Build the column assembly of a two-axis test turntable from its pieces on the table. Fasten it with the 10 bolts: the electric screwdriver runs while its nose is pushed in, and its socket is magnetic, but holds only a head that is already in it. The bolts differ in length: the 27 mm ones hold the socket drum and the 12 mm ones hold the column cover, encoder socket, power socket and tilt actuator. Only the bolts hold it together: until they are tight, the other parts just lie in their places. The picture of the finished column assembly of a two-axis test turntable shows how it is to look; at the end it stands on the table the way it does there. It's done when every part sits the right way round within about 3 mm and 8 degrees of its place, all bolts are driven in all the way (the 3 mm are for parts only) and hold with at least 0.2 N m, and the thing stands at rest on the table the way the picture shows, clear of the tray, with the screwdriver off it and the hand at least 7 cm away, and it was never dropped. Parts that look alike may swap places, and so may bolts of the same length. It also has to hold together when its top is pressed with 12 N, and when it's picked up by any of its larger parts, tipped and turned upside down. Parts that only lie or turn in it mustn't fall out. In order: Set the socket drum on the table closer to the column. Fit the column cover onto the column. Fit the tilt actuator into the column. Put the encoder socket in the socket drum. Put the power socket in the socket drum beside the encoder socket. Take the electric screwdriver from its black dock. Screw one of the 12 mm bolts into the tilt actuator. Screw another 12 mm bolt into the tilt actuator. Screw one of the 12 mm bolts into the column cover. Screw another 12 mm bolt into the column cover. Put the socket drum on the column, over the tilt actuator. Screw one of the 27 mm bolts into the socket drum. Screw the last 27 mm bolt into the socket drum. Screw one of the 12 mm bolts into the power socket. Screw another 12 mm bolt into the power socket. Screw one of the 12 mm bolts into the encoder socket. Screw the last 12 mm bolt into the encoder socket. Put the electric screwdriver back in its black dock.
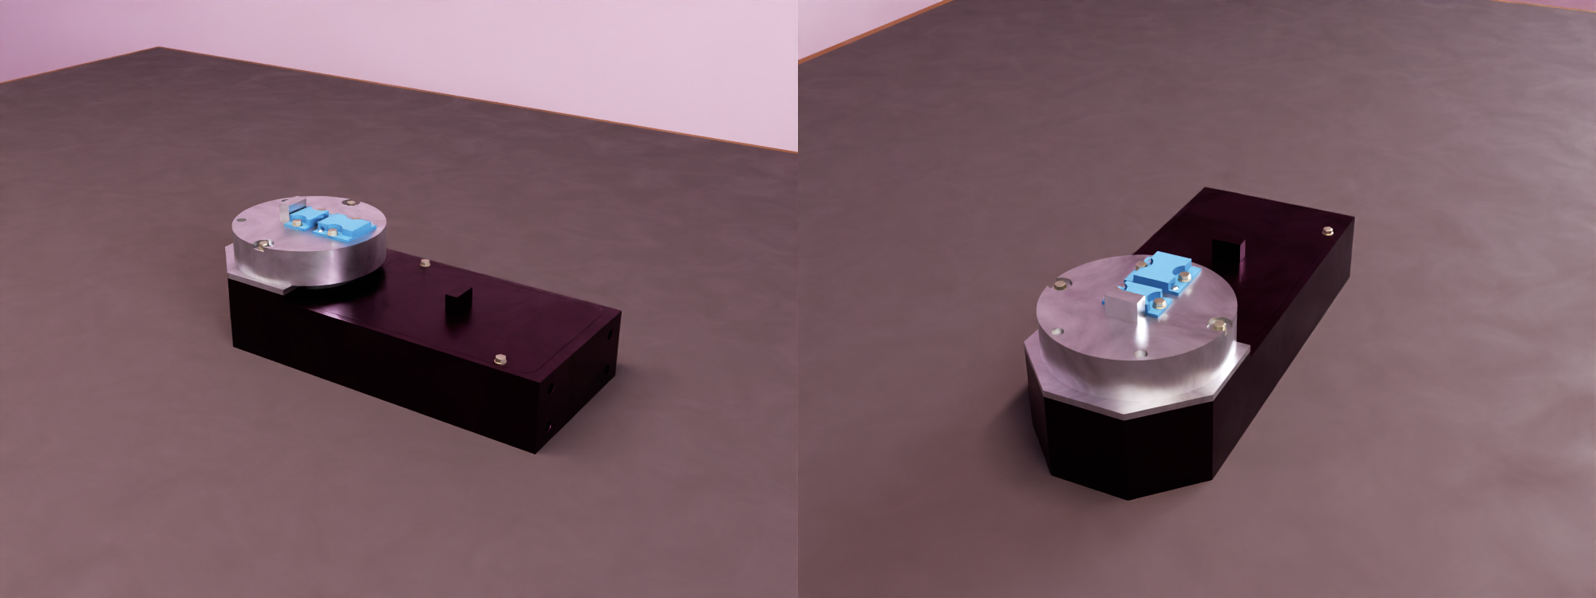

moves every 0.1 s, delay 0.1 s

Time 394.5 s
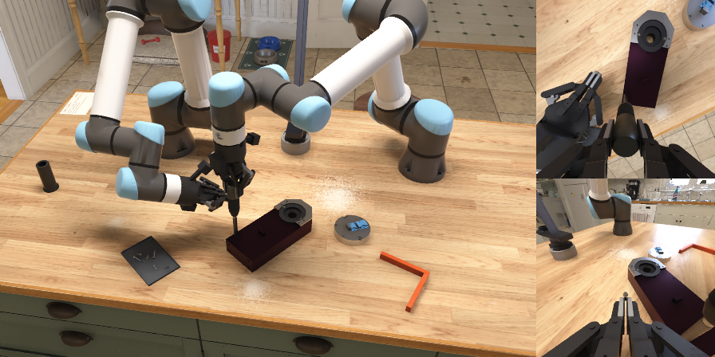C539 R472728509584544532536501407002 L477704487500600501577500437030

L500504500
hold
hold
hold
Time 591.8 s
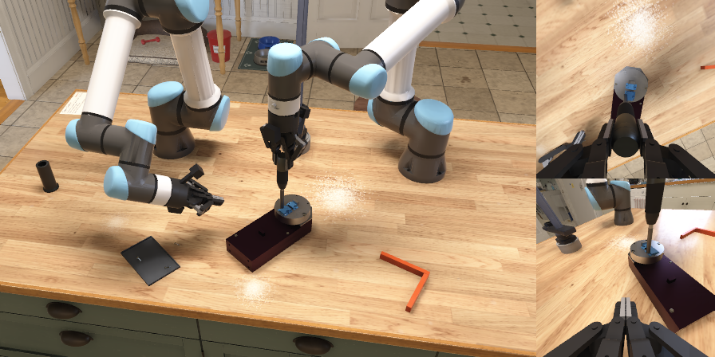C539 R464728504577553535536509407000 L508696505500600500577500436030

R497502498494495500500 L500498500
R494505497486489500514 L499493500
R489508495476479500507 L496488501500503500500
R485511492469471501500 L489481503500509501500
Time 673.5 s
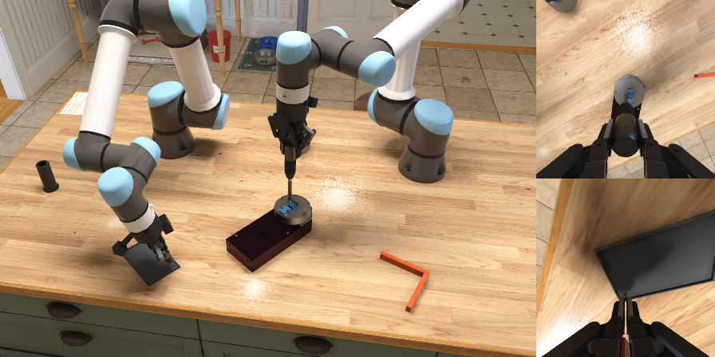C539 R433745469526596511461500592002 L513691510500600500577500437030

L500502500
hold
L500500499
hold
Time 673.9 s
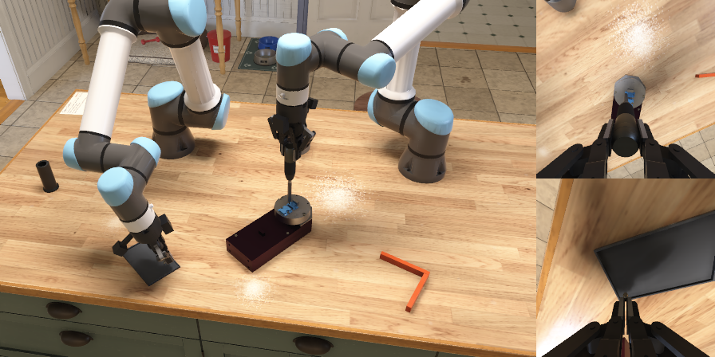C539 R433745469526596511461500592002 L513692510500600500577500437030

L501500500
L501500501
L500499502
L498498501
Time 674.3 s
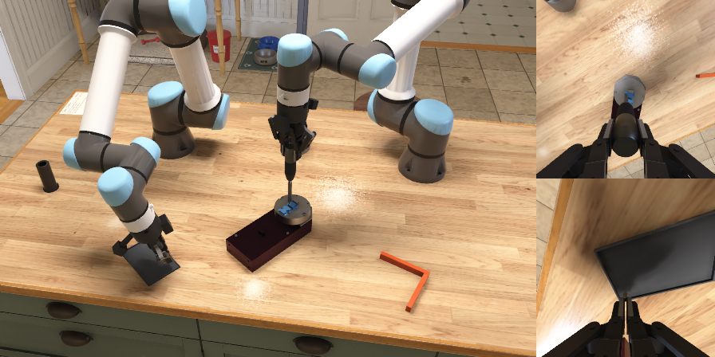C539 R433745469526596511461500592002 L513693510500600500578500437030

L497498499
hold
L501500499
L502500499
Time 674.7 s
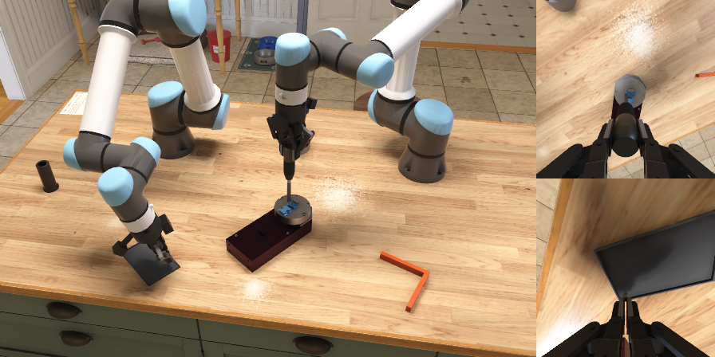C539 R433745469526596511461500592002 L512692510500600500577500437030

L502500500
L501499502
L499499502
L497499501
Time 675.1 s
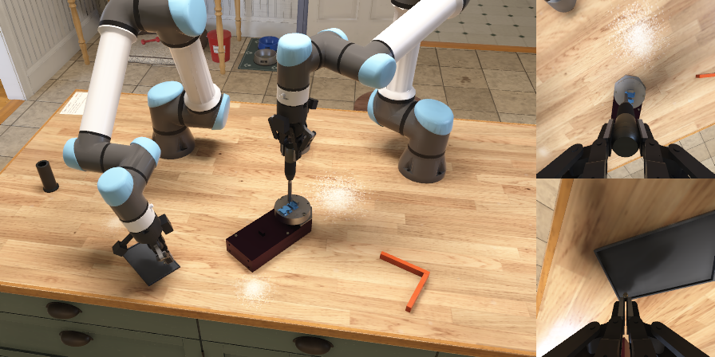C539 R433745469526596511461500592002 L513693510500600500577500437030

L498500499
L499500498
L501500499
hold
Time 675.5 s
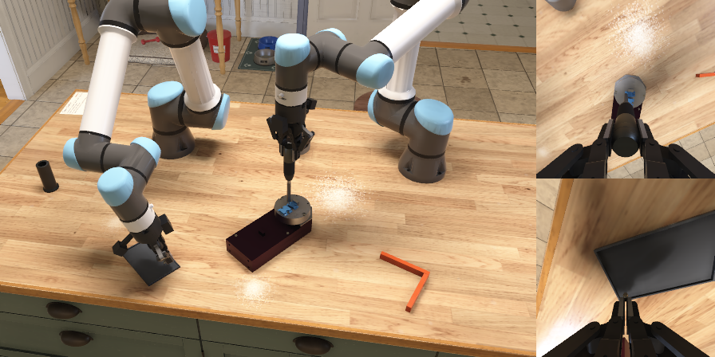C539 R433745469526596511461500592002 L512693510500600500577500437030

L501500500
hold
L500500500
hold
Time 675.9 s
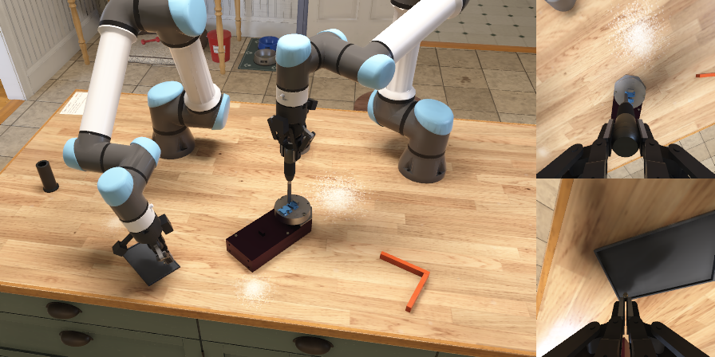C539 R433745469526596511461500592002 L513693510500600500577500437030

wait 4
R502496502501503500500 L500501500
R504491505504508499500 L500503500
R510488511511522498500 L500504501
R516489517519536496500 L501503501
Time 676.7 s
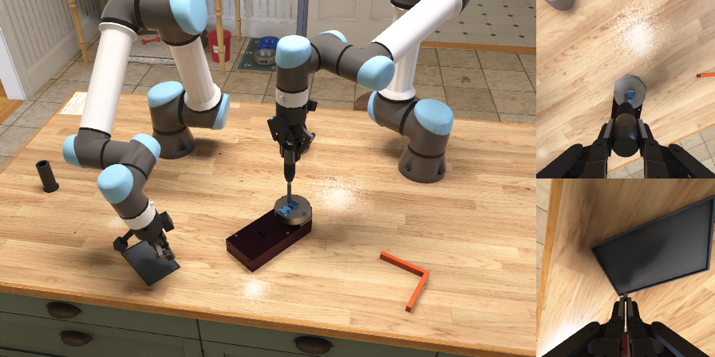C539 R435743471528595513471495596002 L512694510500600500577500437030

R519490520524543496500 L501504501
R521491520527545497500 L500505500
R521491522530545498500 L500505500
R520490523532543499500
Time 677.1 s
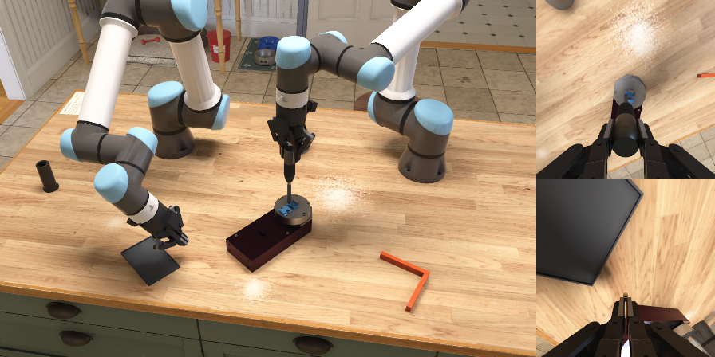C539 R443739479543587523532461586002 L512694510500600500577500437030

R520489523534543500500
R519489522535542502500
R520490522537540503500
R521490521538539503500 L501505501
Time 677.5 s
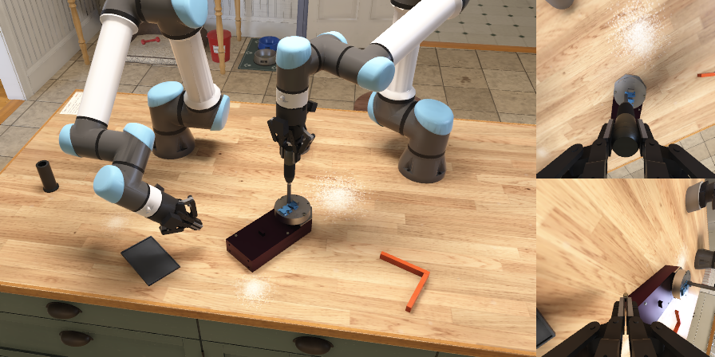C539 R452734490559575531572434523002 L512694510499600499577500437030

R521490521540538503500
R519490520540535503500
R519490521542534504500
R519490521543532505500
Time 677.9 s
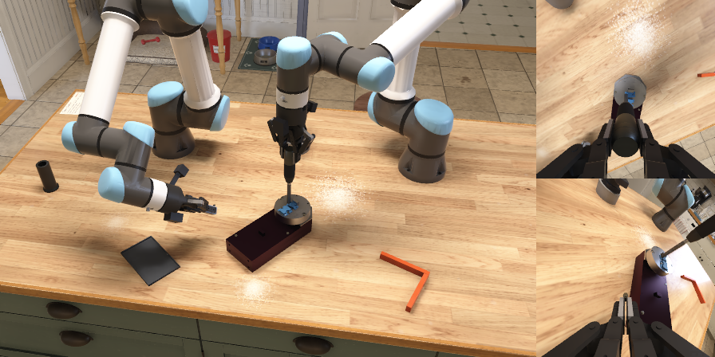C539 R461730499574559533566450444002 L512695510499600499577500437030

R521492520540527504500 L500505500
R522495518534522503500
R519499512521514502500
R515501507509506501500
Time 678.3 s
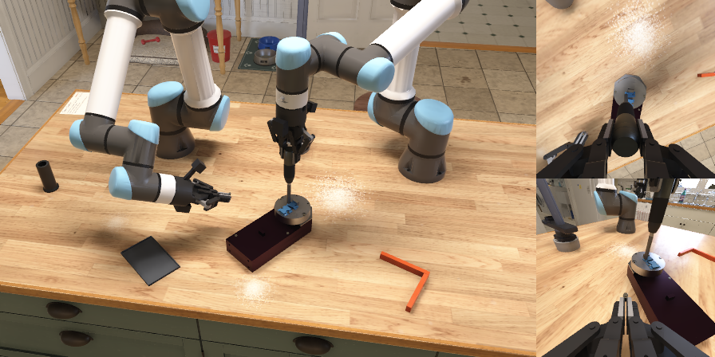C539 R470727507583545533538497408002 L512695510500600499577500437030

R508501504
R502500501 L500505500
hold
hold
